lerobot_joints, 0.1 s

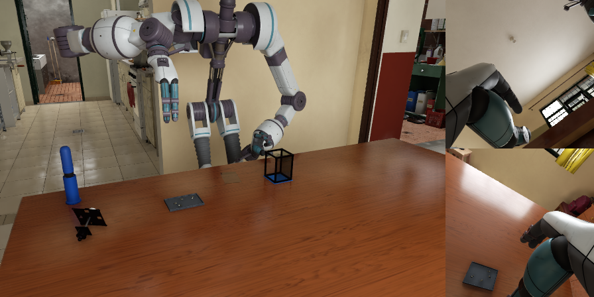R joints 66 80 -46 123 55 -70 53, 625 -422 294, 0 0 -100, 99 -16 0, 119, tips 21 -13 152, 30 130 154, 6 130 155. L joints 11 36 -67 99 55 90 -62, 363 102 18, 100 7 -2, -3 9 -100, 15, tips 21 -33 154, 23 -83 155, 8 -54 93. Torso joints 501. Base. Camera 1623 -660 522, -87 36 -33, 38 92 0
{"right_j1.pos": 66.1, "right_j2.pos": 80.0, "right_j3.pos": -46.4, "right_j4.pos": 122.8, "right_j5.pos": 55.3, "right_j6.pos": -70.1, "right_j7.pos": 53.4, "right_grip.pos": 100, "right_thumb_x.pos": 21.3, "right_thumb_y.pos": -13.5, "right_thumb_z.pos": 151.9, "right_index_x.pos": 29.9, "right_index_y.pos": 129.6, "right_index_z.pos": 153.6, "right_middle_x.pos": 5.8, "right_middle_y.pos": 130.3, "right_middle_z.pos": 154.5, "left_j1.pos": 10.8, "left_j2.pos": 36.1, "left_j3.pos": -66.7, "left_j4.pos": 99.3, "left_j5.pos": 54.7, "left_j6.pos": 90.5, "left_j7.pos": -62.1, "left_grip.pos": 12, "left_thumb_x.pos": 21.0, "left_thumb_y.pos": -33.3, "left_thumb_z.pos": 153.5, "left_index_x.pos": 22.8, "left_index_y.pos": -83.0, "left_index_z.pos": 154.5, "left_middle_x.pos": 8.3, "left_middle_y.pos": -54.0, "left_middle_z.pos": 92.6, "t1.pos": 500.9, "forward.pos": 0.0, "left.pos": 0.0, "turn_left.pos": 0.0}

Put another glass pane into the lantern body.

{"right_j1.pos": 66.1, "right_j2.pos": 80.0, "right_j3.pos": -46.4, "right_j4.pos": 122.8, "right_j5.pos": 55.2, "right_j6.pos": -70.2, "right_j7.pos": 53.4, "right_grip.pos": 100, "right_thumb_x.pos": 21.3, "right_thumb_y.pos": -13.4, "right_thumb_z.pos": 152.0, "right_index_x.pos": 30.0, "right_index_y.pos": 129.5, "right_index_z.pos": 153.6, "right_middle_x.pos": 5.7, "right_middle_y.pos": 130.2, "right_middle_z.pos": 154.5, "left_j1.pos": 11.0, "left_j2.pos": 30.1, "left_j3.pos": -65.2, "left_j4.pos": 93.9, "left_j5.pos": 55.1, "left_j6.pos": 95.1, "left_j7.pos": -60.5, "left_grip.pos": 12, "left_thumb_x.pos": 21.0, "left_thumb_y.pos": -33.8, "left_thumb_z.pos": 153.5, "left_index_x.pos": 22.5, "left_index_y.pos": -83.1, "left_index_z.pos": 154.9, "left_middle_x.pos": 8.2, "left_middle_y.pos": -53.9, "left_middle_z.pos": 92.1, "t1.pos": 501.0, "forward.pos": 0.0, "left.pos": 0.0, "turn_left.pos": 0.0}
